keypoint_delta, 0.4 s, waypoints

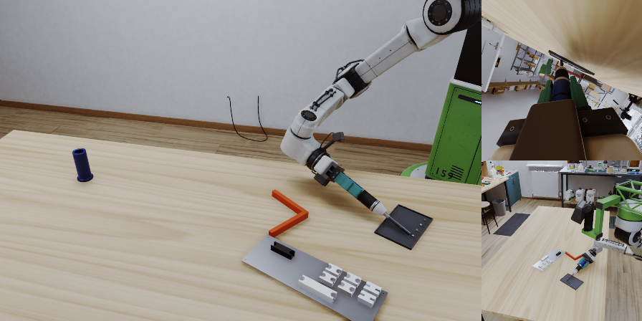R 309 663 903, 68 31 -67, 42 59 69, 33. Base. Camera 721, 0 53 85, 100 0 0

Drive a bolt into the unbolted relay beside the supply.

R504500496508511512493490487
